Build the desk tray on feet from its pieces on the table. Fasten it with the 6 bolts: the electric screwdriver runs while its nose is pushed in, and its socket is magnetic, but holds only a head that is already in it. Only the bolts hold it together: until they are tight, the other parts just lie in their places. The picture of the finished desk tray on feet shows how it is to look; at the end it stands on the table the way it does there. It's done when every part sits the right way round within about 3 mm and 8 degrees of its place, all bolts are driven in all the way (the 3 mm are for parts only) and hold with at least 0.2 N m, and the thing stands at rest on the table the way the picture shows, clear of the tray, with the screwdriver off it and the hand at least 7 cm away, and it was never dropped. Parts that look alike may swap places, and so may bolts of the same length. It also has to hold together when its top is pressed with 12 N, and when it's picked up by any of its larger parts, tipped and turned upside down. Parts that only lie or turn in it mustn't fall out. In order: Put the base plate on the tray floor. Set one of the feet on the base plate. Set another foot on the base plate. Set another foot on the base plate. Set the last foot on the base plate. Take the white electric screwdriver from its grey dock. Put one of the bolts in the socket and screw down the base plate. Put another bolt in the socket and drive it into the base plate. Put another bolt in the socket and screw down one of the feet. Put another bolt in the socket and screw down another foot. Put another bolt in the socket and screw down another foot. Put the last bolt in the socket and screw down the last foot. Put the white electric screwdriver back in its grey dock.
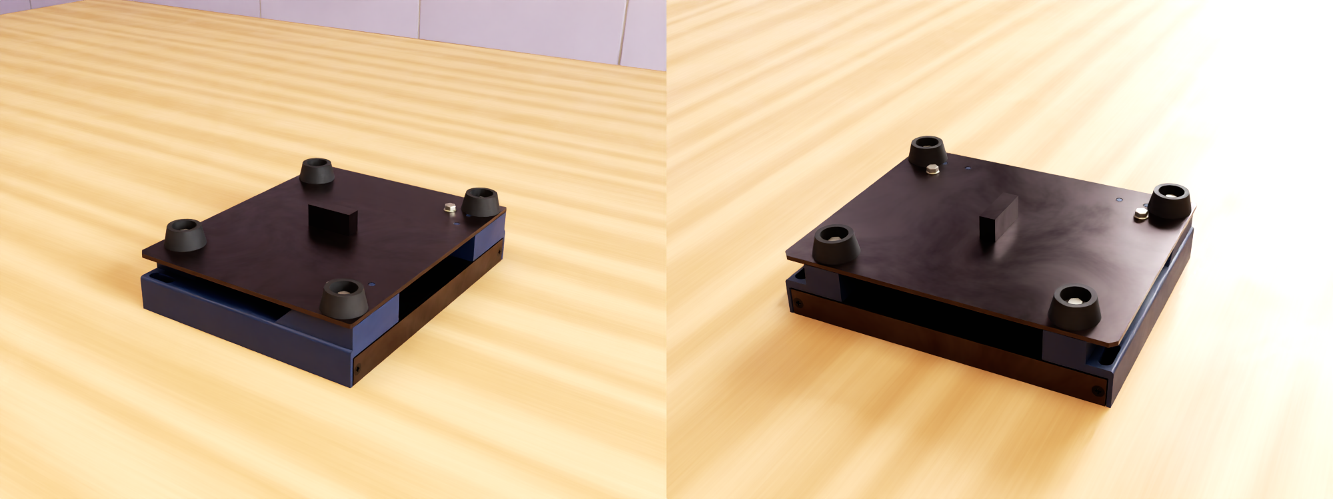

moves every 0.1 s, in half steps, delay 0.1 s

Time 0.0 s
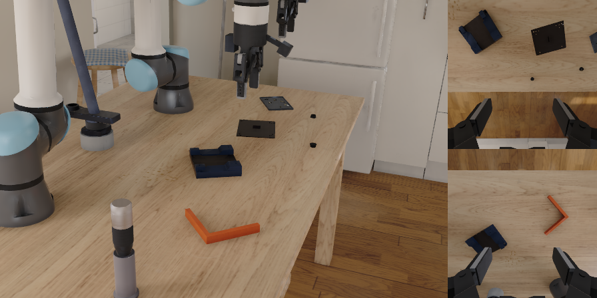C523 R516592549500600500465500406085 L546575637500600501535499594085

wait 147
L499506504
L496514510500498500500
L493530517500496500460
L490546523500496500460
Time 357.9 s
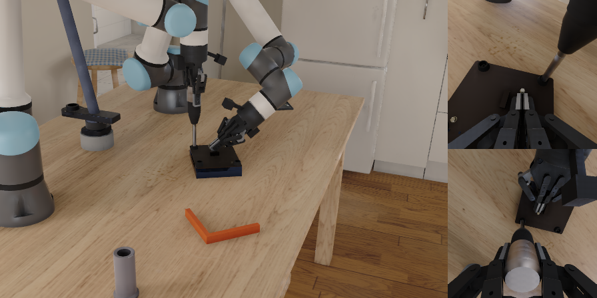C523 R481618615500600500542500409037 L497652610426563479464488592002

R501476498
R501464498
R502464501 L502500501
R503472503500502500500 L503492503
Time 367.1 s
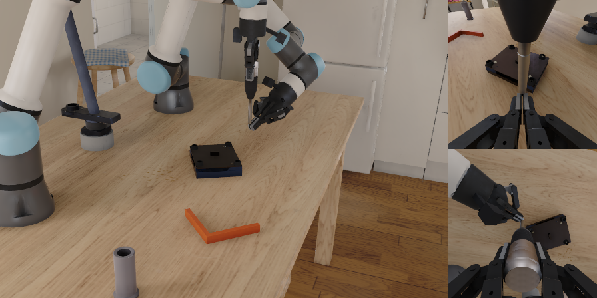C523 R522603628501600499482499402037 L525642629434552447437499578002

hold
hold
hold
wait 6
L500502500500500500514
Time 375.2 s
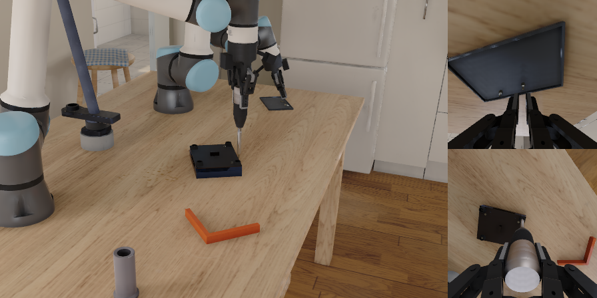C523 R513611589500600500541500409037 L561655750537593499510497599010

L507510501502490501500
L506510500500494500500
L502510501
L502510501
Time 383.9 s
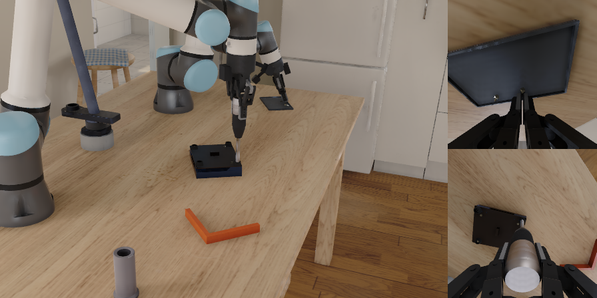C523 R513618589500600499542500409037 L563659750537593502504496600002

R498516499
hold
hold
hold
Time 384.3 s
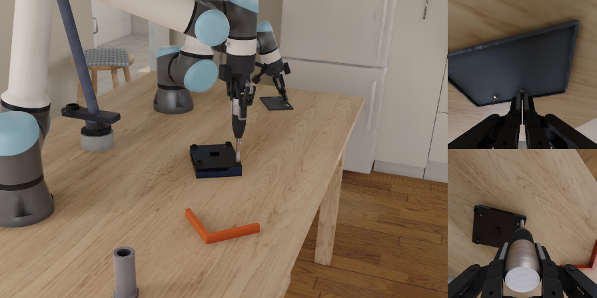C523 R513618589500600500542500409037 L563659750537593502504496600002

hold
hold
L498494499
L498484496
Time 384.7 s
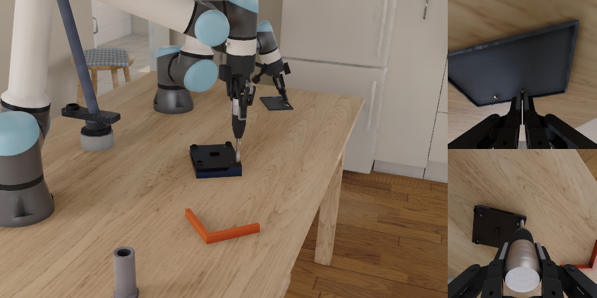C523 R513618589500600500542500409037 L563659750537593502504496600002

L495474485496500502500
L489466470490500505500
L481462449486500507500
L474462429482502511500
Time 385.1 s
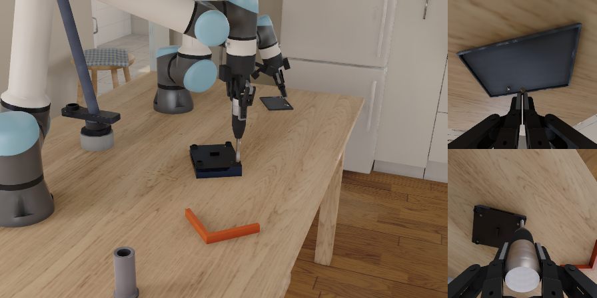C523 R513618589500600500542500409037 L561653745535593498504501600002

R500516500 L472466417478502513500
L467466410476502516500
L465468406474502517500
L464472405476502519500
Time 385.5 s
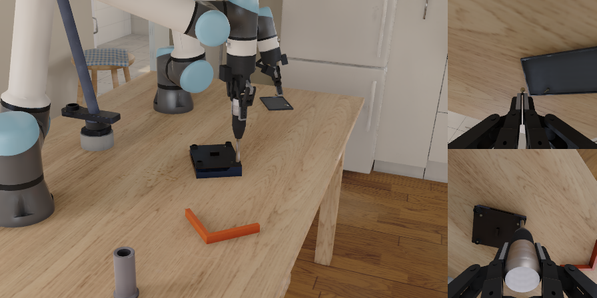C523 R513619589500600500542500409037 L554645727527595483504516599002

L464480402474500520500
L468486400476500521500
L469492399477500523500
L471498400480500525500
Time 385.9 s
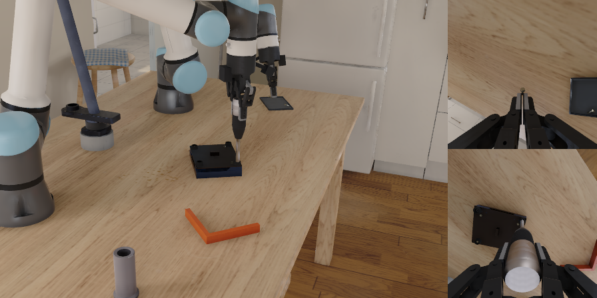C523 R513619589500600500542500409037 L546641705513594468500533595002

L468502400481500528500
L463504399482500530500
L464502402485500529500
L465500400488500529500
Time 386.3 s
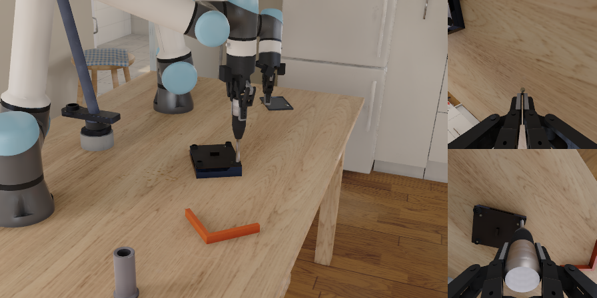C523 R513619589500600499542500409037 L539642683494590457491543590002

L465498400491498532500
L463498399492498533500
L462498400495500533500
L462496400498500533500
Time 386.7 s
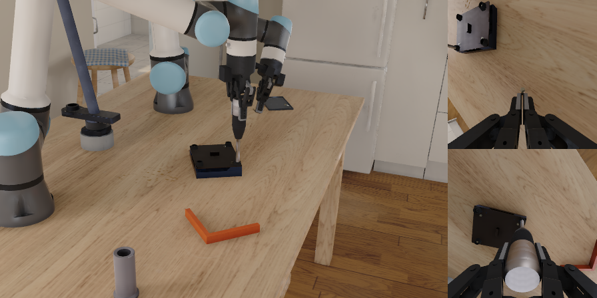C523 R513619589500600500542500409037 L531641662474584453480543588002

L463496399501500535500
L465500403504500535500
L465502406505500534500
L465502406508500533500
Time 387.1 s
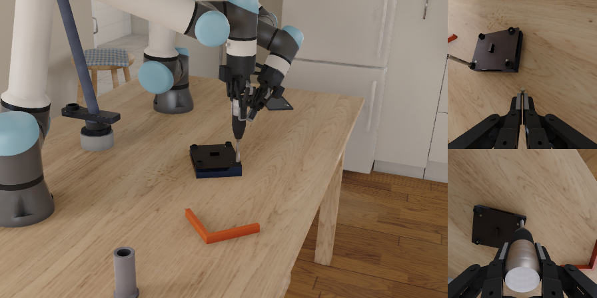C523 R513619589500600500542500409037 L523641640454577455471534589002

L465502406511500533500
L466504409512500532500
L468514421512500526500
L469524435510500519500
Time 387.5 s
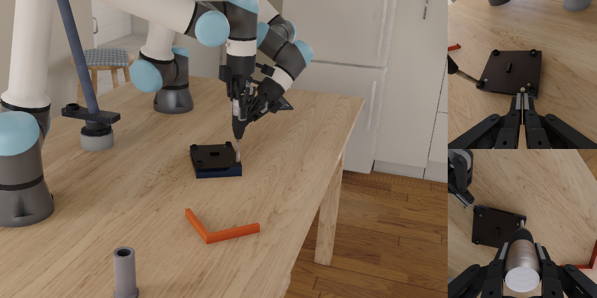C523 R513619589500600499542500409037 L515641621437568462465518592002

L473532455505500512500
L477534472502500507500
R499514502 L485530487
L492522493
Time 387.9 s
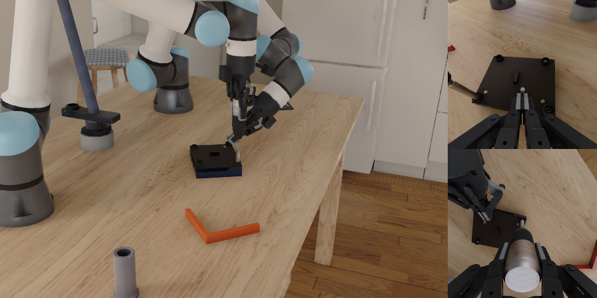C523 R513619589500600500542500409037 L509647612431564466464511593002

L497512497
R498514499
hold
R500516500
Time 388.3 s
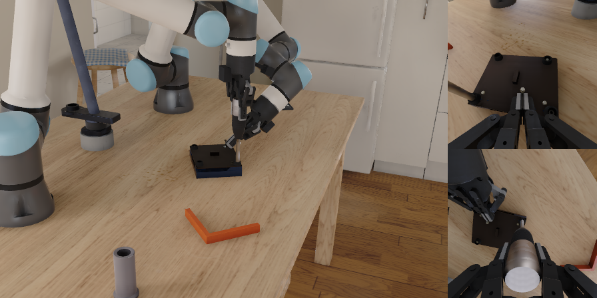C523 R513619589500600500542500409037 L509650612431564465464512592002

hold
hold
L501506498
L501510498
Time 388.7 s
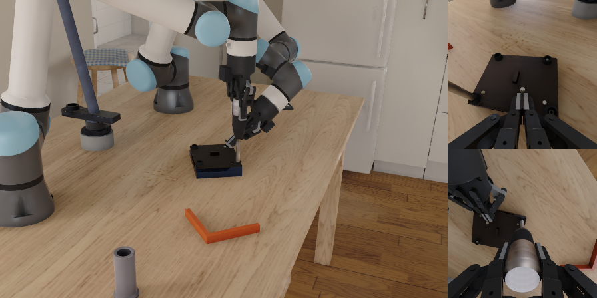C523 R513619589500600499542500409037 L509650612432564465464512593002

L498512499
L498510499
L500508500
hold
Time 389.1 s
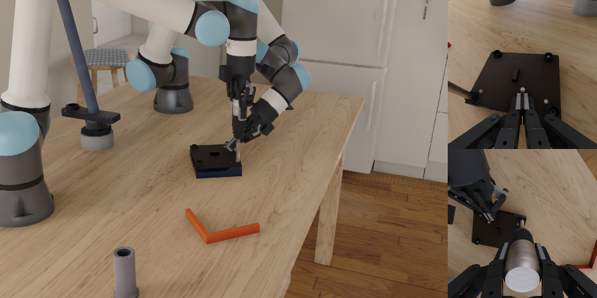C523 R513619589500600499542500409037 L509652611431564465464511593002

L500504500501500498500
hold
hold
hold
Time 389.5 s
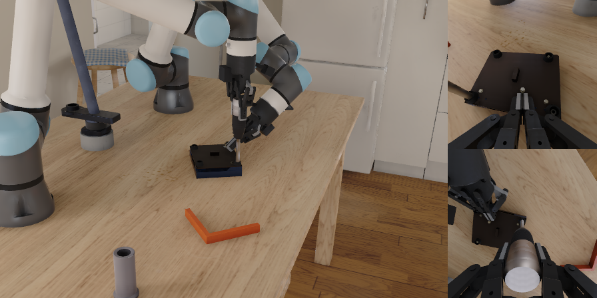C523 R513619589500600499542500409037 L509652611431564466464511593002

hold
hold
hold
hold
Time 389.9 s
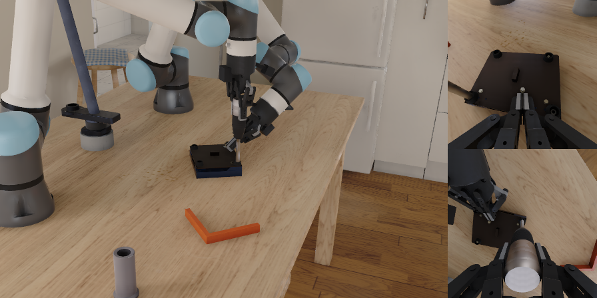C523 R513619589500600499541500409037 L509652611431564466464511593002

hold
hold
hold
hold
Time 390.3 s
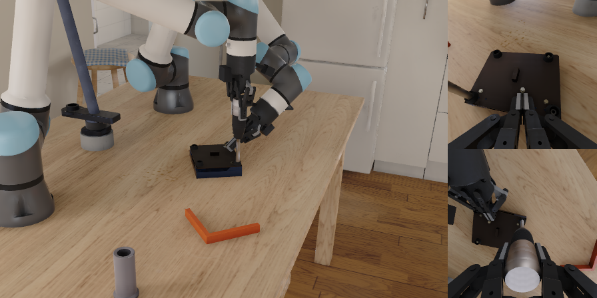C523 R513619589500600499541500409037 L509652611431564466464511593002

hold
hold
hold
hold
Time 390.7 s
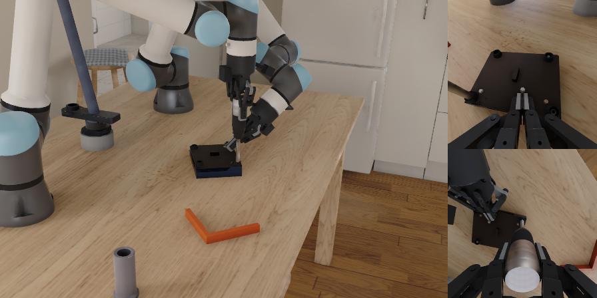C523 R513619589500600499541500409037 L509652611431564466464511593002

hold
hold
hold
hold
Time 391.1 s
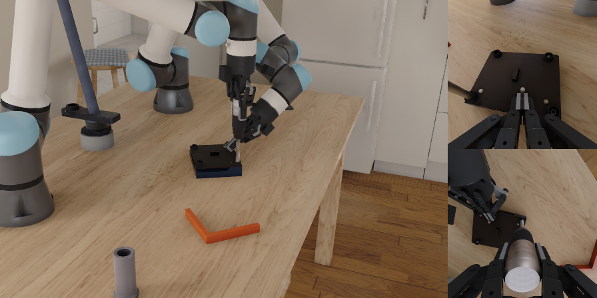C523 R513619589500600499541500409037 L509652611431564466464511593002

hold
hold
hold
hold
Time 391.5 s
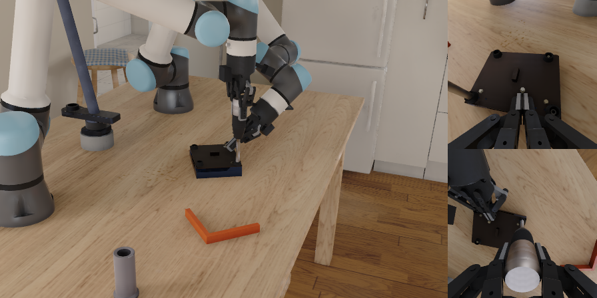C523 R513619589500600499541500409037 L509652611431564466464511593002

hold
hold
hold
hold
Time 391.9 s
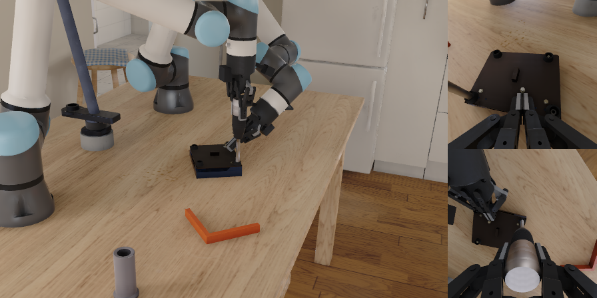C523 R513619589500600499541500409037 L509652611431564466464511593002

hold
hold
hold
hold
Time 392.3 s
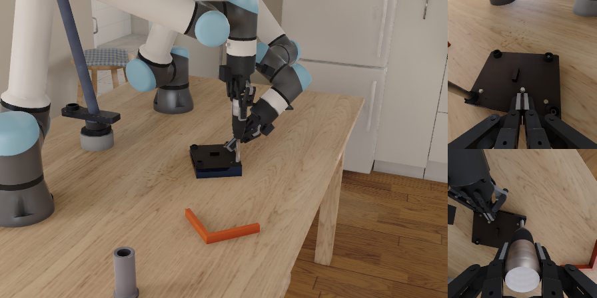C523 R513619589500600499541500409037 L509652611431564466464511593002

hold
hold
hold
hold
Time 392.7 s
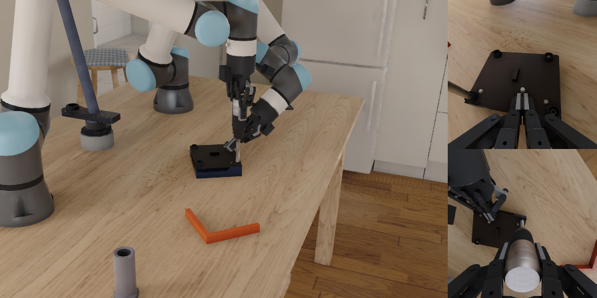C523 R513619589500600499541500409037 L509652611431564466464511593002

hold
R497512500
R497506500
R497492500
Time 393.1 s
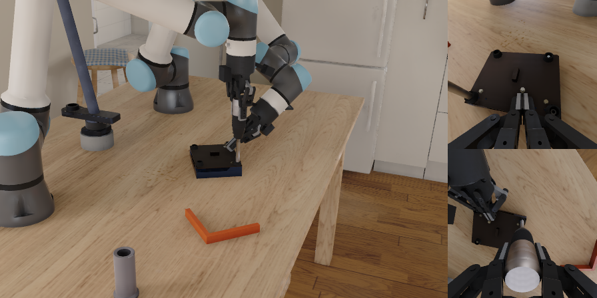C523 R513619589500600499541499409037 L509652611431564466464511593002

R499478502
R499470502
R500462500
R500466500 L502500501
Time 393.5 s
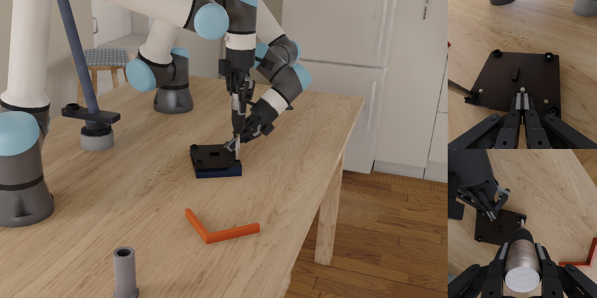C523 R512614589500600500541500409037 L509652611431564465464511593002

R502476501 L503494503
R503486508500504500500 L507482504500498500500
R507486519500510500500 L510472506
R513480540500520500500 L517470514500496503500
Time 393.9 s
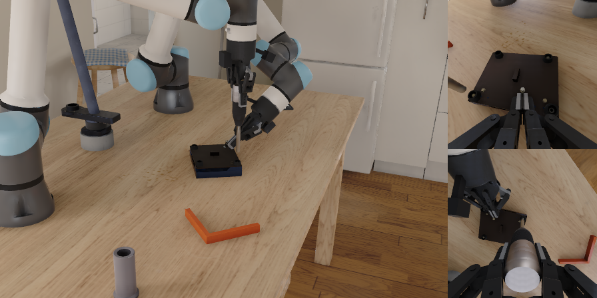C523 R513609590500600500539500408037 L510649612432564465463511592002

R518470558500530500500 L524472524502490507500
R522462575500538500500 L532478536502484513500
R528458586500544500500 L540486548502478515500
R530460590501546498500 L542492552501476517500
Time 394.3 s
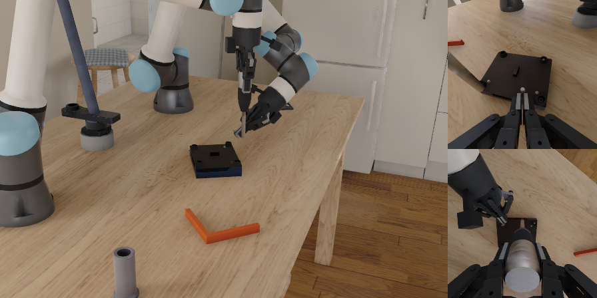C523 R517603604500600499515499401037 L516644618432561459454508588002

R528464586501544498500 L540492548501476517500
R523476574501536498500 L532494539501480514500
R517488557501528498500 L525498530502484510500
R508498536503518500500 L515500519500490506500
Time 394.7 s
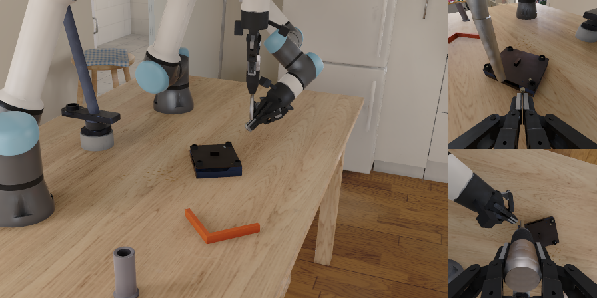C523 R523596622501600499485499401037 L524642628433553448439501579002

R504506517500508500500 L508500507500496503500
R500508506500504500500
hold
hold
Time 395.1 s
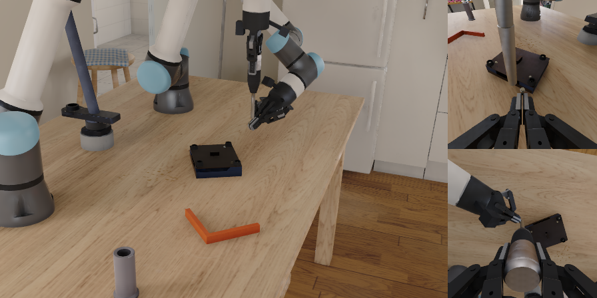C523 R523598625500600499478499402037 L525642630434552446436499577002

L500500500
hold
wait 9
R497500503
R494508510
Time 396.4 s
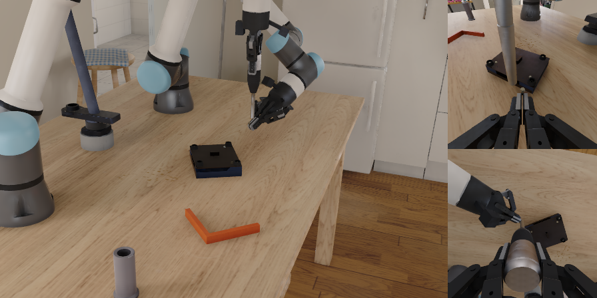C523 R523597625501600499478500402037 L525642630434552446436499577002

R490516515
R492516509
R496510505
R499504502 L500498500
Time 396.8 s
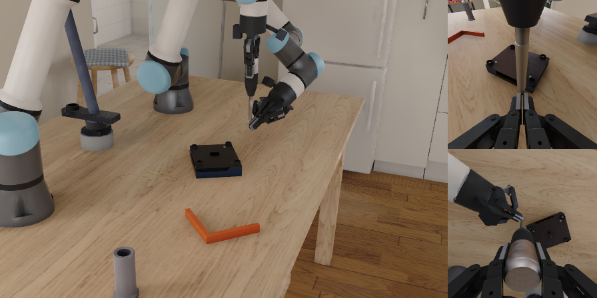C523 R522601627500600499478499402037 L525642630434552446436499577002

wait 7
R500500500
hold
R500502500
hold
hold
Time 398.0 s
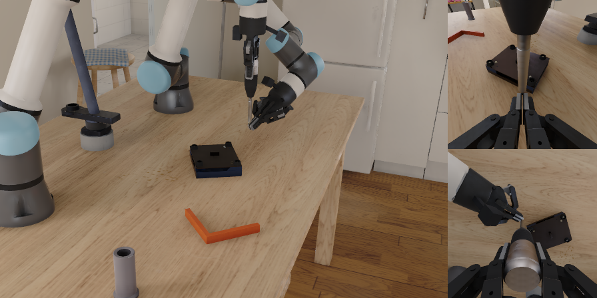C523 R522602628500600499478500402037 L525642630434552446436499577002

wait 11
R500500500500508500500
R502498501500540500500
R502498501500570500500
R502500501501584498500
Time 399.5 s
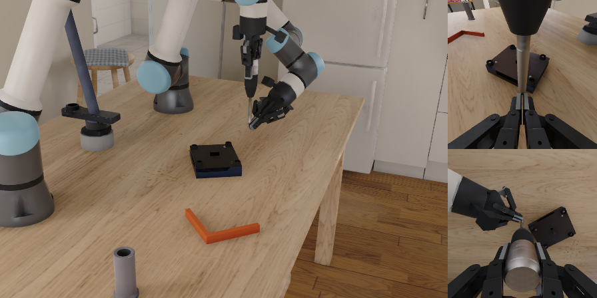C523 R522601628500600499458499409037 L525642630434552446436499577001

R502500501501578498500 L500502500
R500498500500542500500
R500498500500482500500 L500498500
R500498500
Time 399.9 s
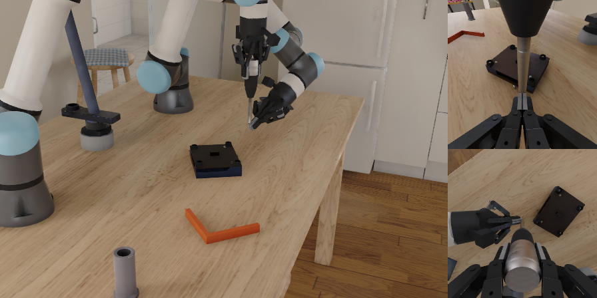C523 R522602628500600499426500433037 L525642629434552446436499577000

hold
hold
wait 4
L500500500500500500514
hold
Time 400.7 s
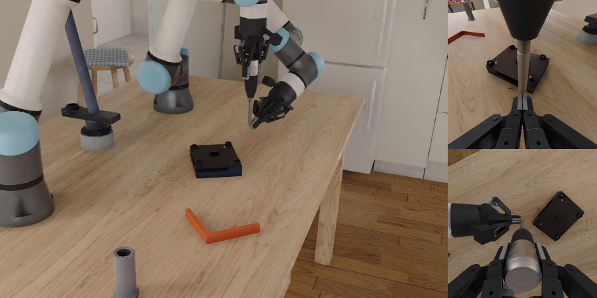C523 R522602628501600500433500426037 L525642630434552446436499577000

hold
hold
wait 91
R500496500
R497492497
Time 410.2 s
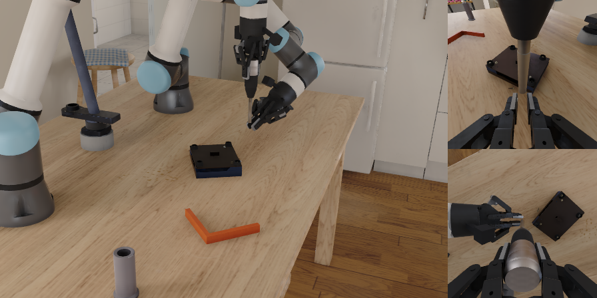C523 R522602628501600500433500426037 L525642630434552446436499577014

R497488492
R500482479500496500500
R505480464500492500500 L502500501
R511480448500490500500 L505496504
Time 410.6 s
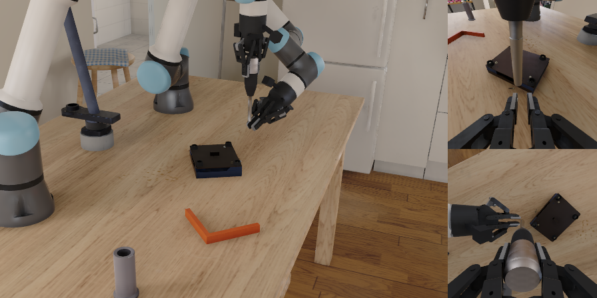C523 R522599624501600500434500425037 L525642630434552446436499577014

R518484436499488502500 L510494506501504496497
R525484432500486500500 L511494502502512489500
R527486430500484500500 L510498495506522481500
R528486429500484500500 L503504484509534468500
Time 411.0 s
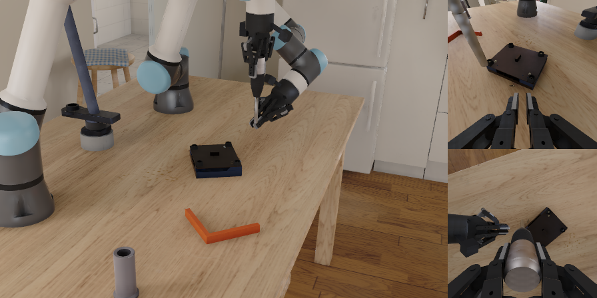C523 R526596611500600500442500418037 L527641630434557451441502581011

R528486429498484499500 L498510475510544458500
R528486429498484499500 L495514466511548451500
R527486433499484502500 L493518462511548448500
R526486437499486502500 L490520460509546444500
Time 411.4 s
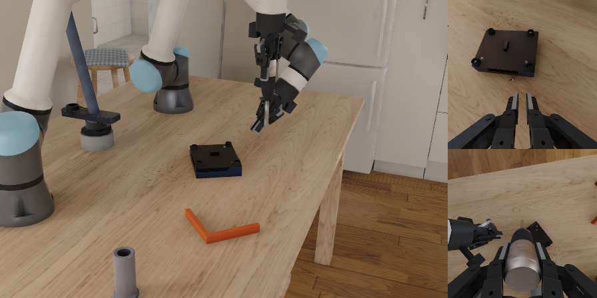C523 R532593595501600500453500412037 L527643624444579476473509596011

R522488445498488499500 L489520458508544443500
R516490458498490499500 L490518457505540443500
R511494470500492500500 L490518457503536444500
R506496484 L490516460501532448500
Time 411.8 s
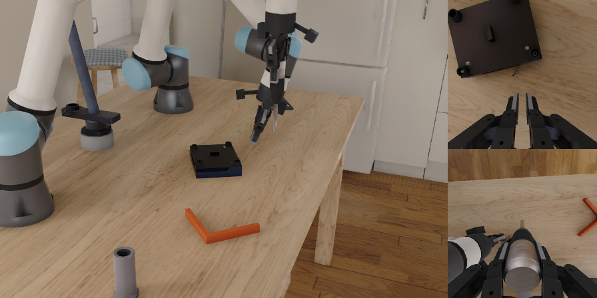C523 R536591584500600499461500408037 L526648615476597494509508599011

R502498494 L492514467498524456500
L494510476498516466500
R500498500 L496508486497510479500
hold
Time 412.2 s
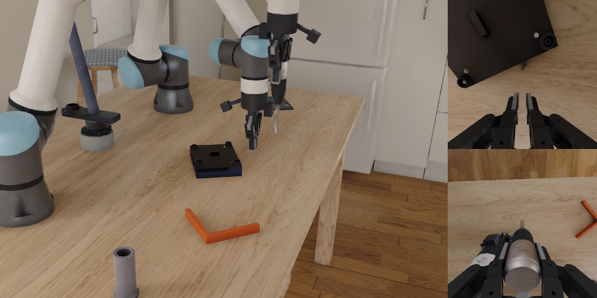C523 R537591582500600500462500408037 L524650609504600496527503596011

hold
L500500500
hold
L500500500501500498500
hold
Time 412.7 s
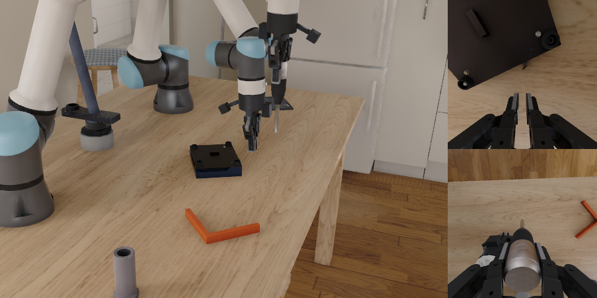C523 R537591582500600500462500408037 L524651608506600495528503596011

L500500500500500500500
hold
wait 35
L494506500500502500500
L485516505500504500500
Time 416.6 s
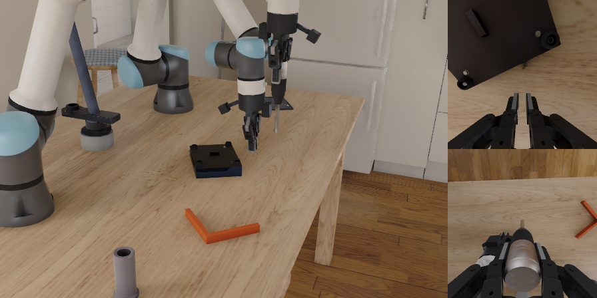C523 R537591582500600500462500408037 L524651608506600495528503596011

L478524507500504500500
L475526507500506500500
L478526507500506500500
L485524505
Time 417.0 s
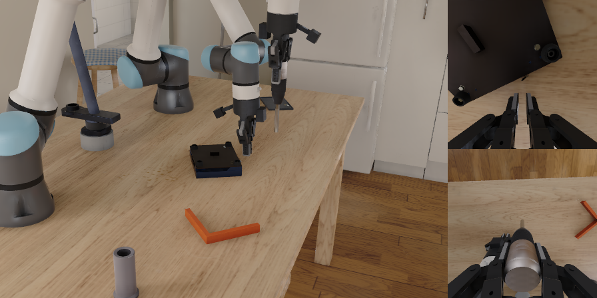C523 R537591582500600500462500408037 L520655609506600495532503595011

L492520503500502500500
L496518502
L500512500
L500506500
